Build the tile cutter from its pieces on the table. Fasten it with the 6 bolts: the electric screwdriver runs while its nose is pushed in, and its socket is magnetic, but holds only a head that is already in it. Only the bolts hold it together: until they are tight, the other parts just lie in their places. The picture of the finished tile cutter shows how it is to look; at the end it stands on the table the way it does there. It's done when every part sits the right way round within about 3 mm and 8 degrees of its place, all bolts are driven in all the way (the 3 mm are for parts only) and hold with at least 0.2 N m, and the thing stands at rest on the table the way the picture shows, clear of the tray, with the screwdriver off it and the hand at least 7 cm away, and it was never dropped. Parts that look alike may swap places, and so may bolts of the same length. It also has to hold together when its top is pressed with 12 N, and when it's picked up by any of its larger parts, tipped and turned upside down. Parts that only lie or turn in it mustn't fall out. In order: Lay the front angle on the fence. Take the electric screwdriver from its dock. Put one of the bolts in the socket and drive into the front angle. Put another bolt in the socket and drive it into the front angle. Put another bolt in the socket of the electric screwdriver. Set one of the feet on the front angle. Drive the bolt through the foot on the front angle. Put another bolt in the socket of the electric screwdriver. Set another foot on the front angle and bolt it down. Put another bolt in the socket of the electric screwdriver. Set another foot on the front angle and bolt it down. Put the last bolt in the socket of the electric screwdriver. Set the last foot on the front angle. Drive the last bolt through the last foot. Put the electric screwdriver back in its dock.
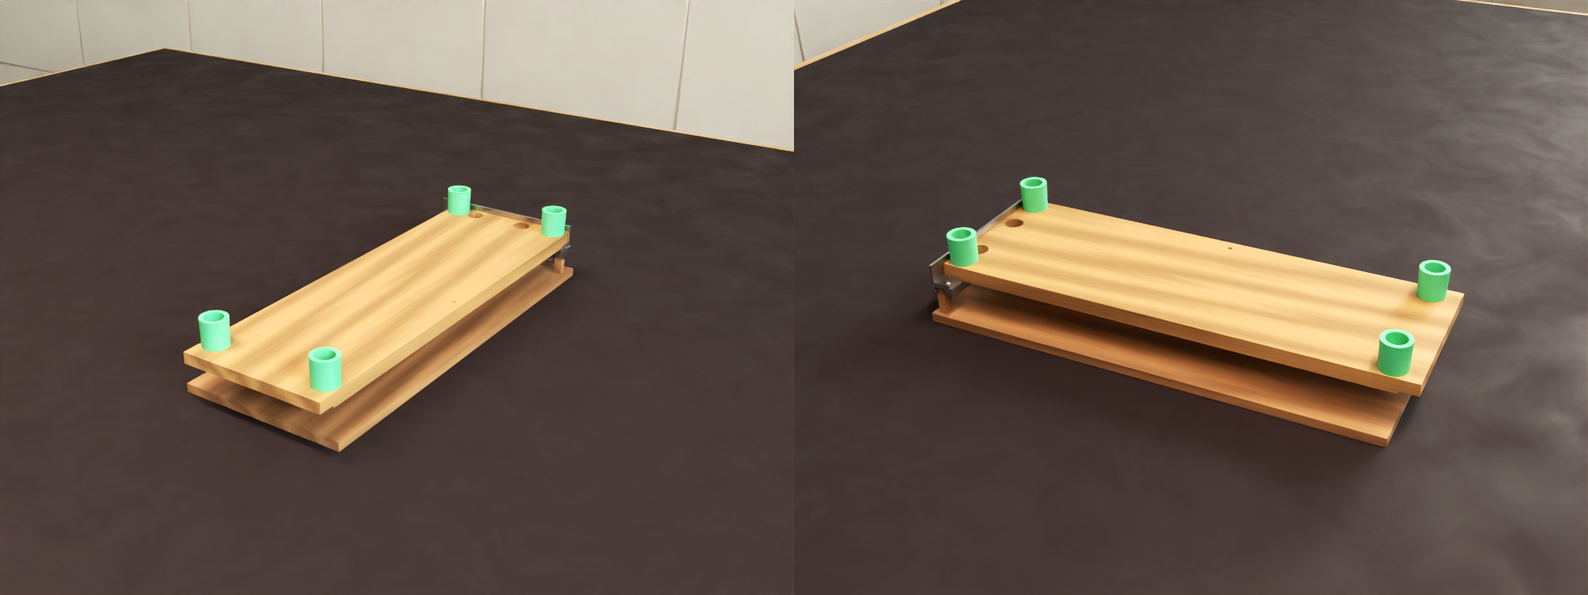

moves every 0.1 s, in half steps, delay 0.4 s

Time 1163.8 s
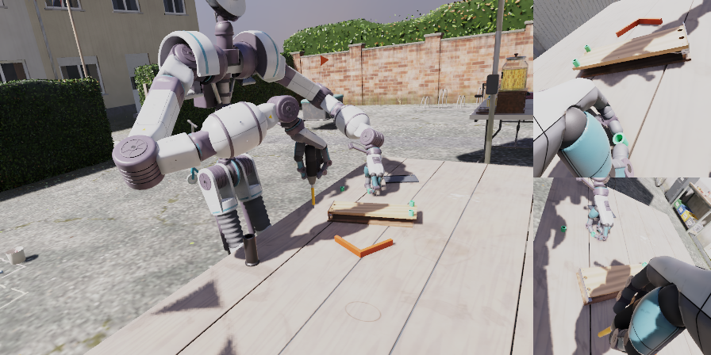C518 R529591535490599496592511538024t523536653i534579653m508583653e410553478 L600646616484599498488500599003t524459633i527425635m509445581e567548737

hold
L500496500
L498480499
L494462492
L483446479
L472438465
L463434455
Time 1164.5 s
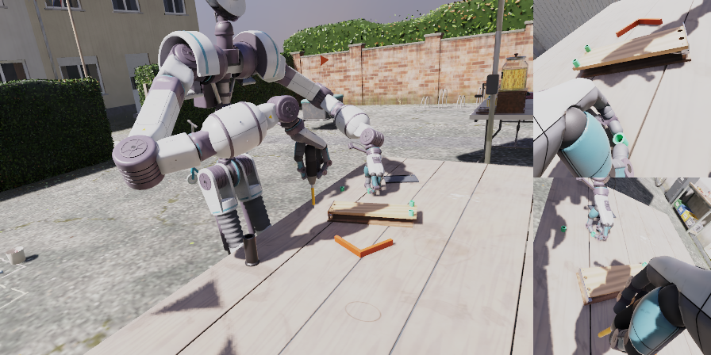C518 R529591535490599496592511538024t522536653i533579653m508583653e410553478 L600644616484599498488500599003t524459633i527425635m509445581e567547738

L455438446499500502500
L447450438
L440466430
L436484424t501497498
L436492422499498502500
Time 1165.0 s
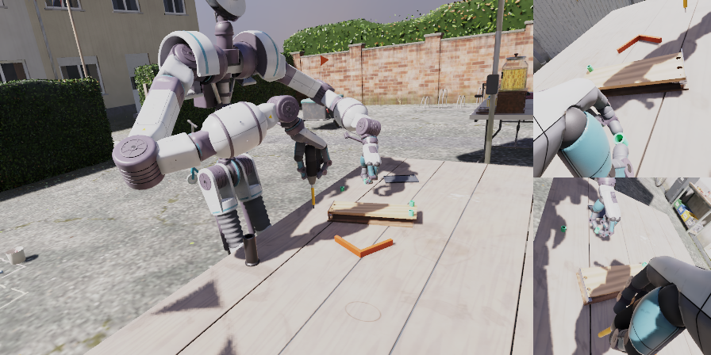C518 R529591535490599496592511538024t522536653i533579653m508583653e410553478 L593630607484599498488500599003t524459633i527425635m509445581e569544738

L434498424
L433500426t500497499
L433500426498500499500
L431502425
L433508428
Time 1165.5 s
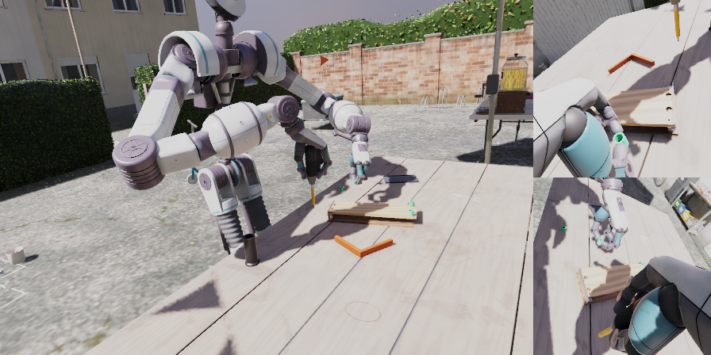C518 R529591535490599496592511538024t522536653i533579653m508583653e410553478 L576623588483598498487500599003t525459633i527425635m509445581e569555729

L438514431
L446524440498500499500
L459530454
L476534475
L492528492
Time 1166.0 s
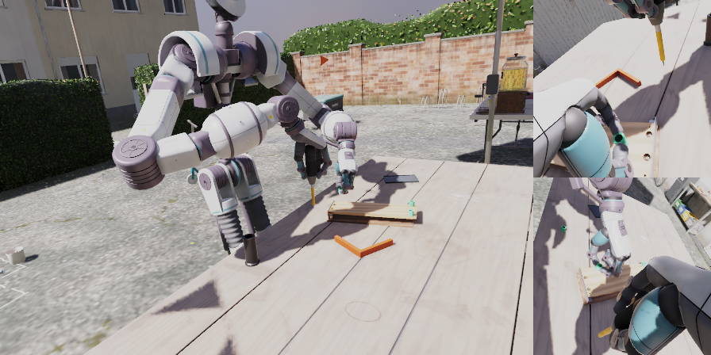C518 R529591535490599495592511538024t522536653i533579653m508583653e410553478 L557625566483598497487500599003t524459633i527425635m509445581e564576708

L500516500
hold
L500500500
hold
Rt500526491
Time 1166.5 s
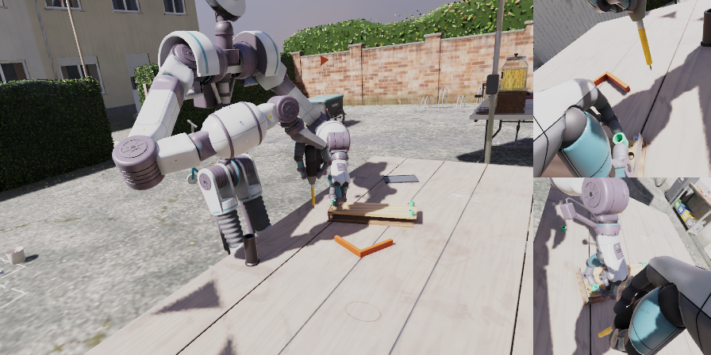C518 R529591535490599496592511538024t522536653i533579653m508583653e410553478 L551632560483598497487501599003t524459633i527425635m509445581e560582702

hold
hold
hold
hold
hold
hold
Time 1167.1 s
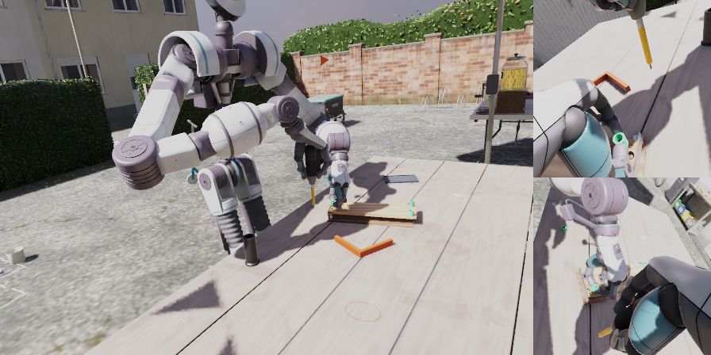C518 R529591535490599496592511538024t522536653i533579653m508583653e410553478 L551633560483598497487501599003t524459633i527425635m509445581e560582702

Lt501497499
hold
hold
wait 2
Ri499492498
hold
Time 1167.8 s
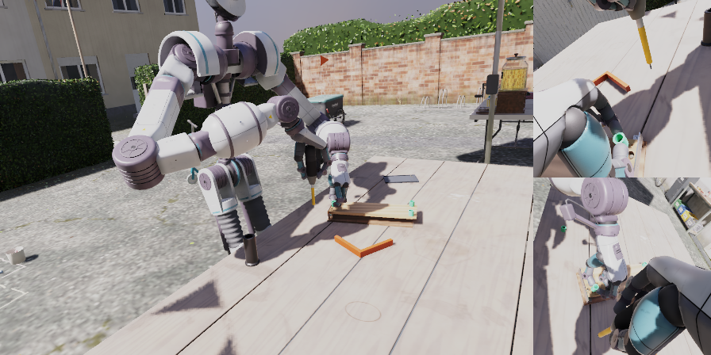C518 R529591535490599496592511538024t522536653i533579653m508583653e410553478 L551633560483598497487501599003t525459633i527425635m509445581e560582702

hold
hold
hold
hold
hold
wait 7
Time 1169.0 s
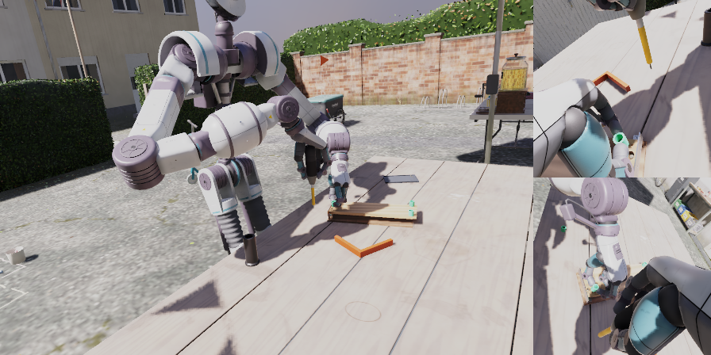C518 R529591535490599496592511538024t522536653i533579653m508583653e410553478 L551633560483598497487501599003t525459633i527425635m509445581e560582702

hold
hold
hold
hold
Rt499525492
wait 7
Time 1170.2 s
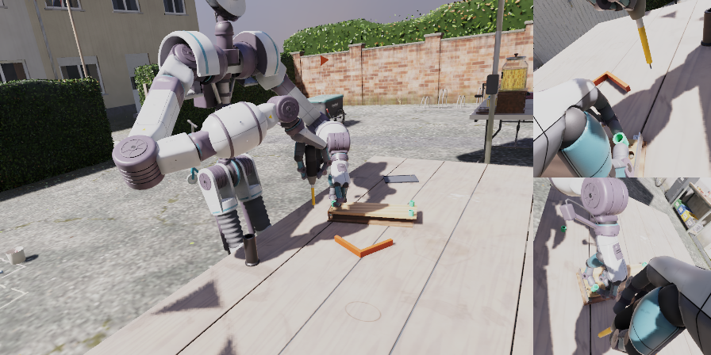C518 R529591535490599496592511538024t522536653i533579653m508583653e410553478 L551633560483598497487501599003t525459633i527425635m509445581e560582702

hold
Lt500497499
hold
L498502499
L493508496
L489512495
Rt501526492 L491514495
L494512498
Rt501526491 L498510501
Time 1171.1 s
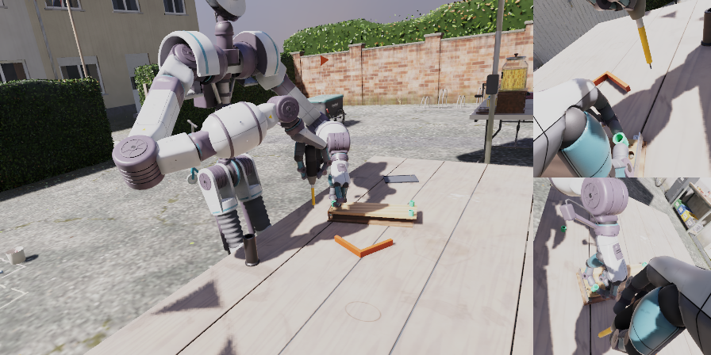C518 R529591535490599496592511538024t522536653i533579653m508583653e410553478 L551633560483598497487501599003t524459633i527425635m509445581e560582702

L498508501t500498499i500502499
Lt500499500i500501500
L500502500t500501500i500499500
hold
Lt500501500i500499500
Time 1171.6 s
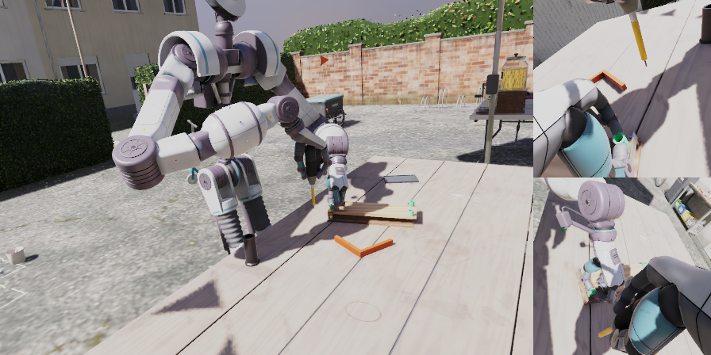C518 R529591535490599496592511538024t522536653i533579653m508583653e410553478 L549636559483598497487501599003t524459633i527425635m509445581e558584701

Lt500501500i500499500
Lt500504500i499496500
hold
Lm500500502
Li500499500m500501506
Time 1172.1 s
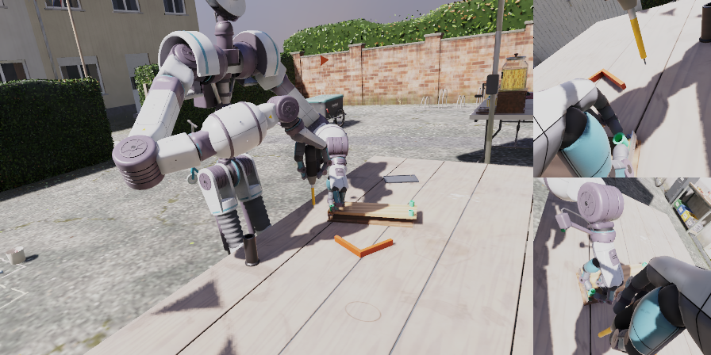C518 R529591535490599496592511538024t522536653i533579653m508583653e410553478 L549636559483598497487501599005t524460633i526423635m509445581e558584701

Lm500500507
Lm500500507
Lm500500506
hold
hold
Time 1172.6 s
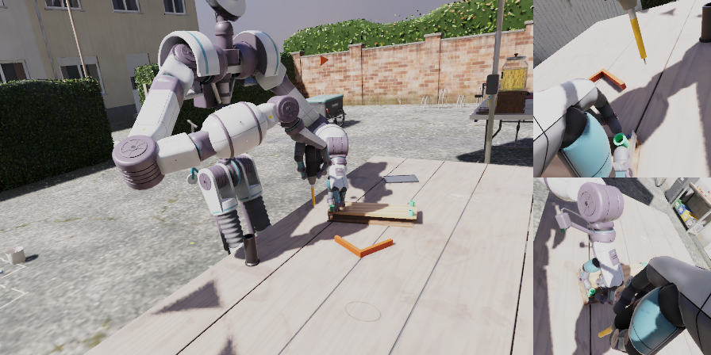C518 R529591535490599496592511538024t522536653i533579653m508583653e410553478 L549636559483598497487501599011t524464633i526419635m509445583e558584701

hold
hold
hold
hold
hold
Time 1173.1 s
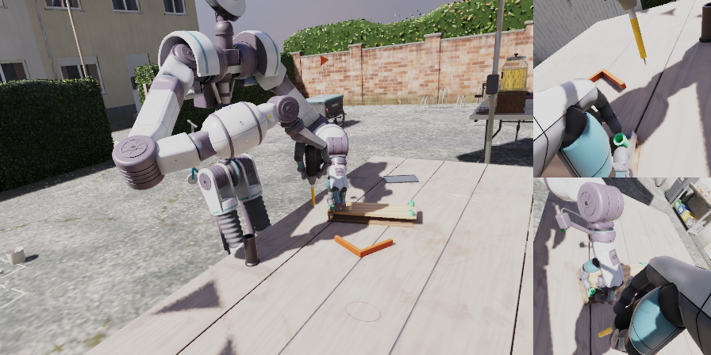C518 R529591535490599496592511538024t522536653i533579653m508583653e410553478 L549636559483598497487501599011t524464633i526419635m509446592e558584701

hold
hold
hold
Ri499492497
hold
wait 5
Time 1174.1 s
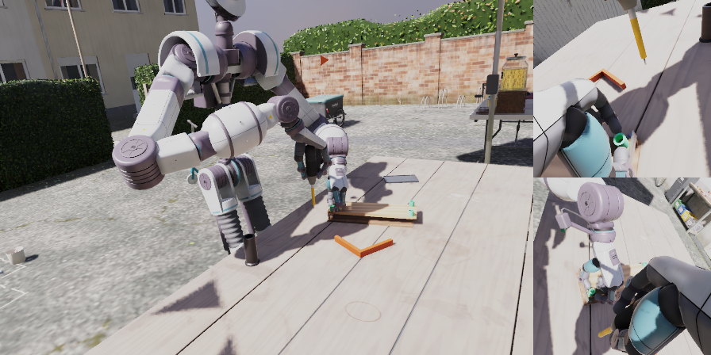C518 R529591535490599496592511538024t522536653i534579653m508583653e410553478 L549636559483598497487501599011t524464633i526419635m509446592e558584701

hold
hold
hold
hold
hold
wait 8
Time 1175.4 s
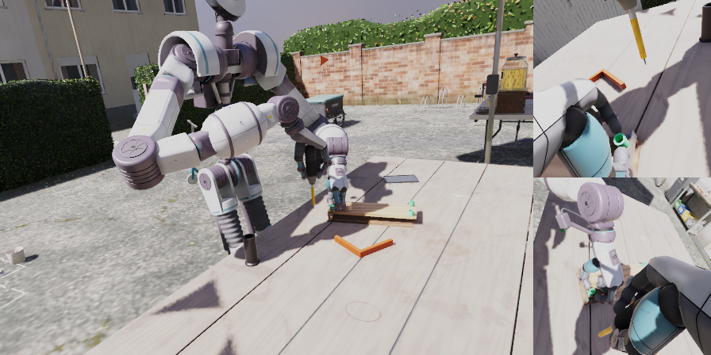C518 R529591535490599496592511538024t522536653i534579653m508583653e410553478 L549636559483598497487501599011t524464633i526419635m509446592e558584701

hold
hold
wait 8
R503498505 L500492500
R510496515i498492498 L502476501
R522494527 L508464502499496504500t500497500i500503500
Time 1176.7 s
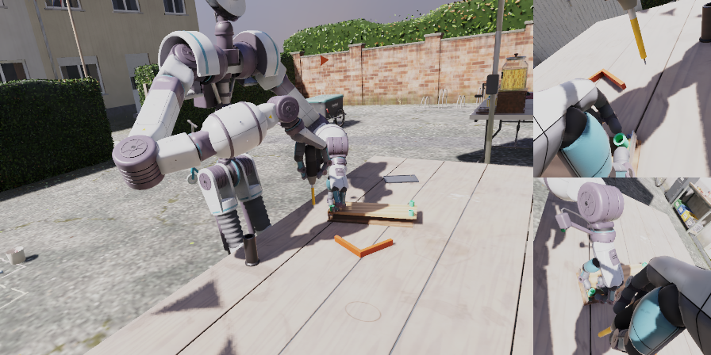C518 R529591535490599496592511538024t522536653i534579653m508583653e410553478 L549636559483598497487501599011t524464633i526419635m509446592e558584701

R530494535t501525491 L518462503496492514500t500499500i500501500
R534496542498500499500 L526466505496490524500t500497499i500503499m500500498
R539498548 L530474504495488528500t500498499i500502499m500501496
R542498553 L531484502494486529500
R546496558 L531494500494484531500t500498500i500502500m500500496
R545500554 L532502503492484531500m500500496
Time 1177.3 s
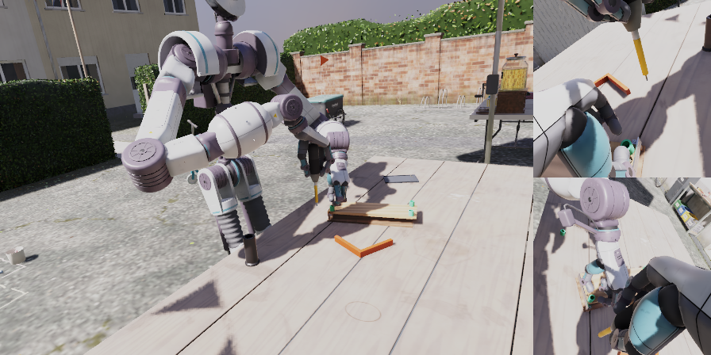C518 R533591540490599496592511538024t522536653i533579653m508583653e416556479 L551630559479598495484502599008t524463633i526421635m509446592e560582702

R537512545 L530512504492484531500t500498500i500502500m500500496
R526520532 L526520503492486529500t500498500m500500496
R516526523 L516532500492488523500t500498500i500502500m500500497
R508526515 L507540498494490515500t500498500m500499497
R504524509 L497538497t500498500i500502500m500499498
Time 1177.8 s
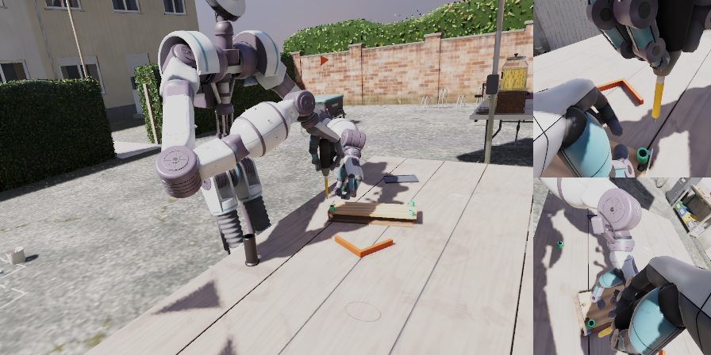C518 R544591554490599495592511537024t522536653i533579653m508583653e435565485 L558626559455588485471501596005t524460632i526424634m509446587e561579706

R501518502 L495524496t500498500
R500510500 L496512499500500500500t500498500i500502500m500499499
hold
Lt500498499i500502499
Lt500498499
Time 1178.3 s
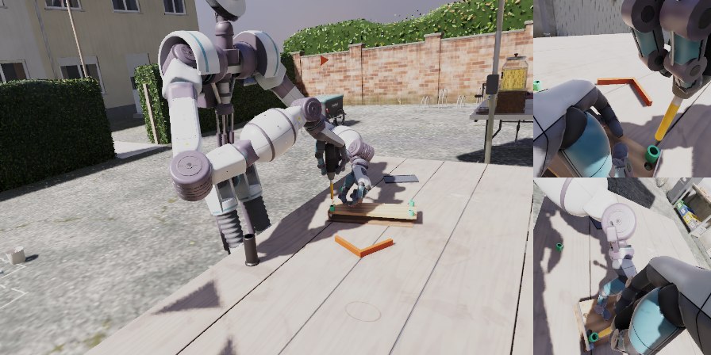C518 R549598560490599495592511538024t522536653i533579653m508583653e439569489 L561633559441577476462500592001t524458632i527426634m509445582e557582707

Li500502500
hold
Lt500499500
Lt500498500i500501500
hold
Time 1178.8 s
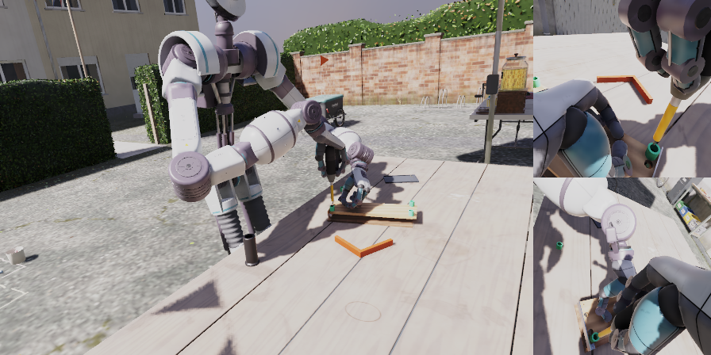C518 R549599560490599495592511538024t522536653i533579653m508583653e439570490 L561635559441577476462500592000t524454632i527429634m509445581e556583706

Li500501500
Lt500499500i500502500
Lt500499500
Lt500498500
Li500501500
hold
Lt500499500i500501500
Lt500499500i500502500
hold
Lt500498500
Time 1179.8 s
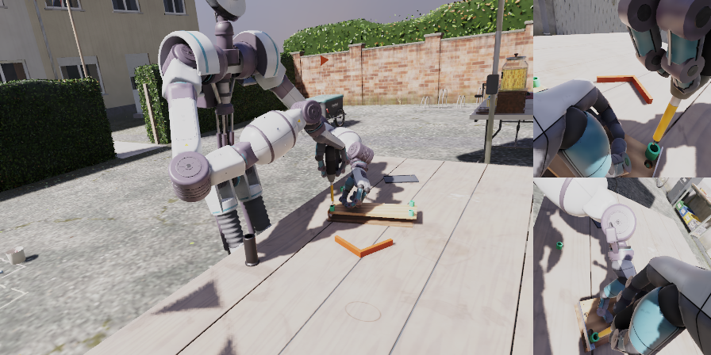C518 R549599560490599495592511538024t522536653i533579653m508583653e439570490 L561635559441577476462500592000t524451632i528433634m509445581e556583706

hold
Li500502499
Lt500498499
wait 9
Rm500484493
hold
hold
